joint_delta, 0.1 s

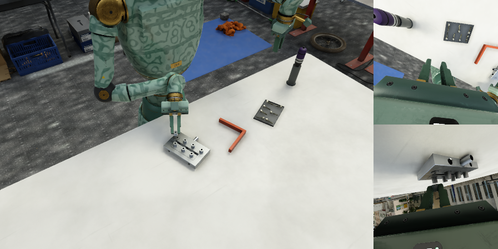R joints 20 24 -65 114 9 -128 -44, 410 -169 64, 72 -44 -53, 53 85 1, 15. L joints 58 69 -40 119 138 -139 113, 400 361 267, 0 0 -100, 30 -95 -1, 24. Torso joints 334. Base. Camera 1048 -539 911, -56 37 -74, 55 83 0

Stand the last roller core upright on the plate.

R501480466451448503526485
